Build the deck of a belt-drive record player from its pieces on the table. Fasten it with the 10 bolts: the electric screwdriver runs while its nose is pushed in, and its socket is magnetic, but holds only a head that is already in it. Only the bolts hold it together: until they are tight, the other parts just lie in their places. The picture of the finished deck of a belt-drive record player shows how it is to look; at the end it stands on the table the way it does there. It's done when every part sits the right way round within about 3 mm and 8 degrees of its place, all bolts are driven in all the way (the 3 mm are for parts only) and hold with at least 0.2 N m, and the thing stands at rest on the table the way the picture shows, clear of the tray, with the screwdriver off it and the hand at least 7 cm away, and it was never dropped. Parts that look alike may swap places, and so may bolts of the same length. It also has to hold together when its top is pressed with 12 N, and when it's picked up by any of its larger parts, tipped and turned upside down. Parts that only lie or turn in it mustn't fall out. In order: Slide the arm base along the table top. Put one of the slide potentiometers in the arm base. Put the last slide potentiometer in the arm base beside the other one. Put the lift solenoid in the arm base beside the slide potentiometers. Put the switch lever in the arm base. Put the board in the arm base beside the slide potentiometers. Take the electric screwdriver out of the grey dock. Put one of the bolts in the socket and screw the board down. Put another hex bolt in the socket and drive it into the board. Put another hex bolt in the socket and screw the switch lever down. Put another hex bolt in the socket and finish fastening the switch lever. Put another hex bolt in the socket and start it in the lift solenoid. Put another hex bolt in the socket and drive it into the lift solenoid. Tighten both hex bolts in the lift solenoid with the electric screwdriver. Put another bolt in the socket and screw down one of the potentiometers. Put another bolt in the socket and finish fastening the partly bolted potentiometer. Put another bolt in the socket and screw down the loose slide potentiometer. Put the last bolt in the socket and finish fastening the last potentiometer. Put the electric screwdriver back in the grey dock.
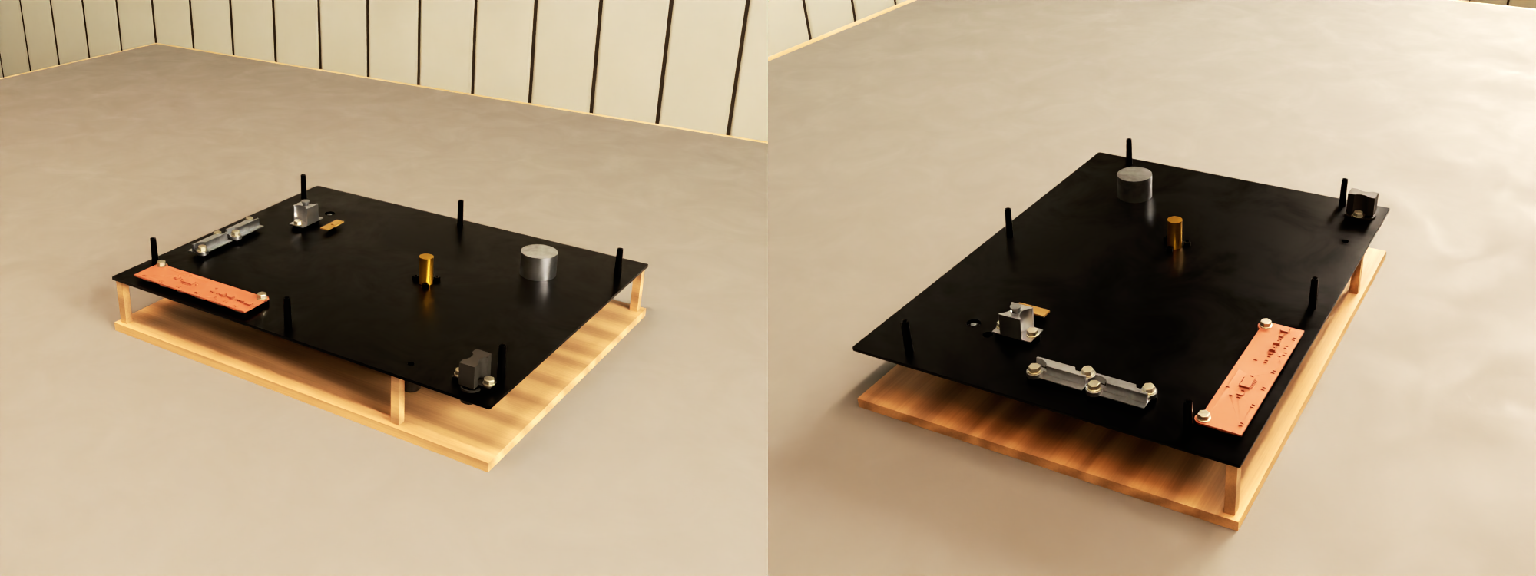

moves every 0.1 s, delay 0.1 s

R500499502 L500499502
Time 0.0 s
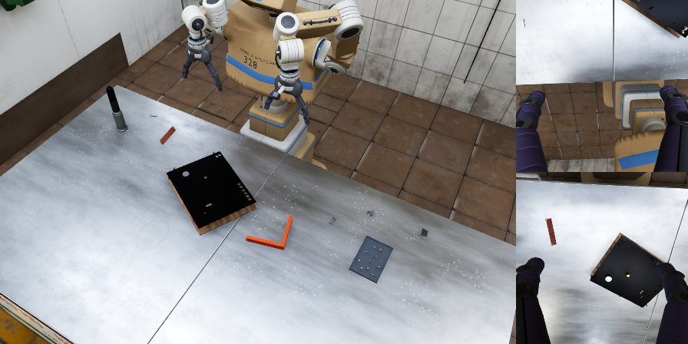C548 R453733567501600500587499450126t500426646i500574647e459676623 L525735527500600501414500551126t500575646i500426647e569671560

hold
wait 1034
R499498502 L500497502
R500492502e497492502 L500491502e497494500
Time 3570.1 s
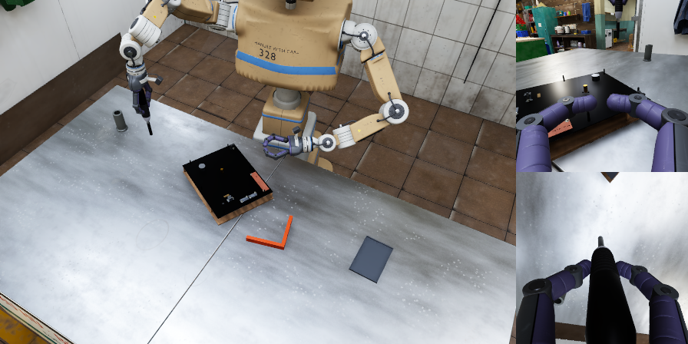C548 R401748551498600493471493404022t500482645i500521646e422677607 L504786538400504496496500600009t500513630i500487631e624763559

B499490495
B500480490
B499467484
B498456478
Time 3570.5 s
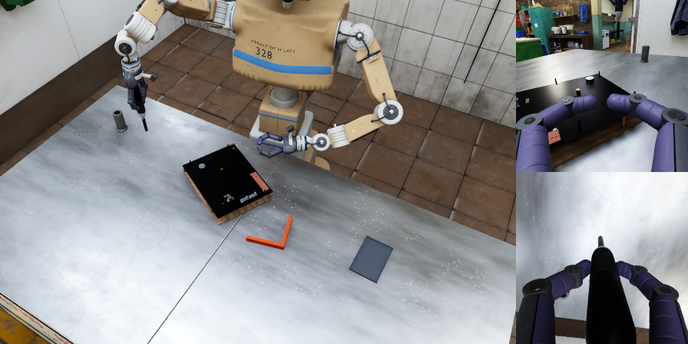C548 R394748556498600494469493405022t500482645i500521646e412677614 L496786541400503499499500600009t500513630i500487631e613763559

B498447473
B498440470
B497437469
B497437468
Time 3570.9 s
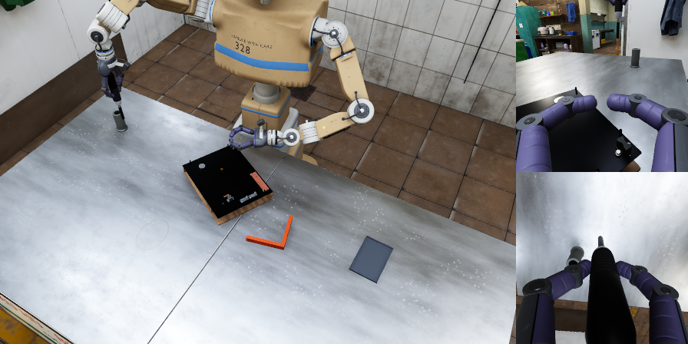C548 R369748573498600494462493408022t500482645i500521646e395677627 L470786551400503506506500600009t500513630i500487631e592763561

B497439469
B498445472
B498453476
B499464481
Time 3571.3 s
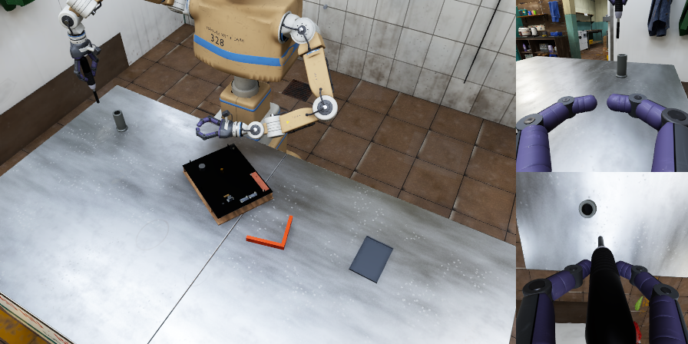C548 R337748600497600494453493412022t500482645i500521646e366677653 L436786568401504515515500599009t500513630i500487631e556763566

B499477488
B499490495
hold
hold
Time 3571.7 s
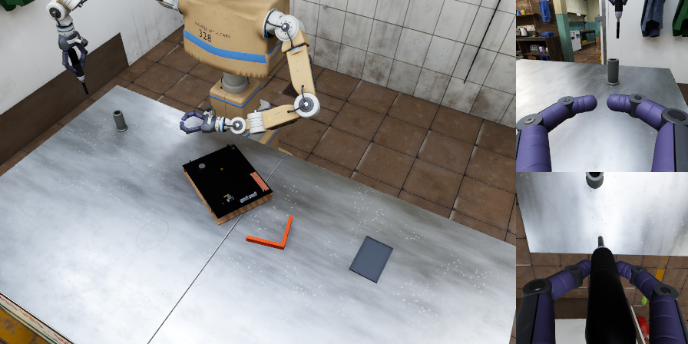C548 R329748609497600494451493413022t500482645i500521646e361677659 L426786574402503518518500598009t500513630i500487631e549763568

hold
hold
hold
hold
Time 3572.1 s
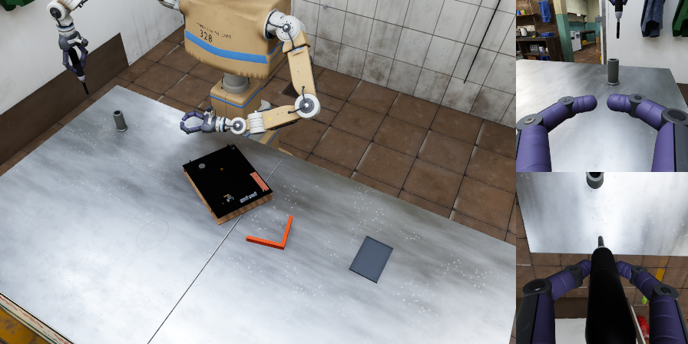C548 R329748608497600494451493413022t500482645i500521646e361677659 L426786574402503518518500598009t500513630i500487631e548763568

hold
hold
hold
hold
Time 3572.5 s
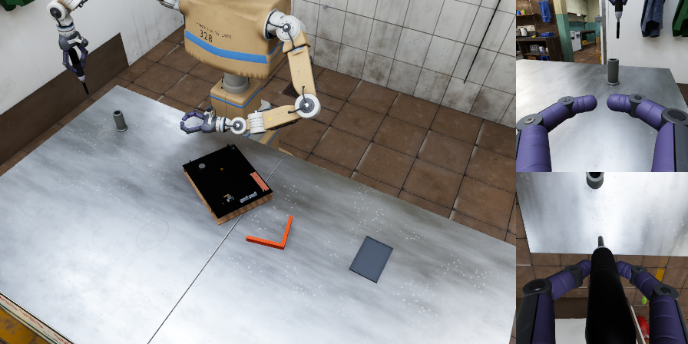C548 R329748608497600494451493413022t500482645i500521646e361677659 L427786574402503518518500598009t500513630i500487631e549763568

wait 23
R504498501500497500500 L502497500494500500500
R506499500500493500500 L504496498486500499500
R508500499500490500500 L508494496476500498500
R509501498500489500500 L511491494467501498500
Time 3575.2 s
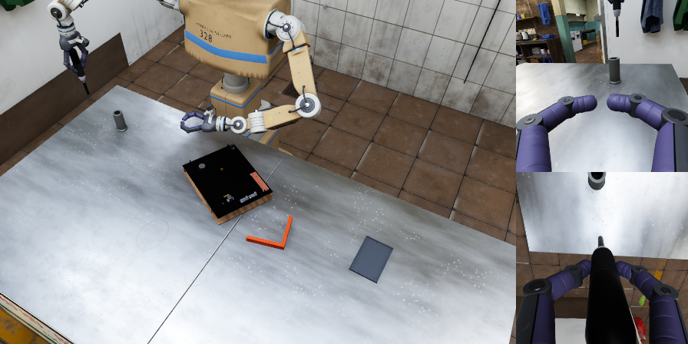C548 R330748608497600494457493410022t500482645i500521646e361677659 L427785573402507517518514597009t500513630i500487631e550760566

R510500498500488501500 L513490493462502497500
R511500497500486501500 L513489492459503496500
R513501497500484500500 L513489492458505496500
R513501496501483500500 L514490492458507496500e508474489
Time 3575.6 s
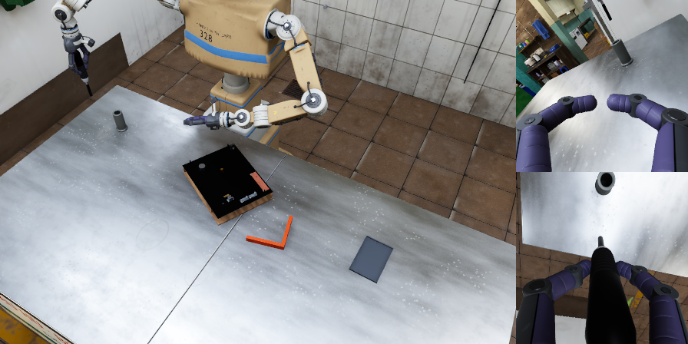C548 R334749606498600494475493403022t500482645i500521646e362676660 L433782569403519513522564574009t500513630i500487631e555751562

R512501496501482500500 L514490493459508495500
R512502496500482500500 L514489493460509494500
R513502497500482500500 L513490494460510494500
R512501497500482500500 L512490494460512494500
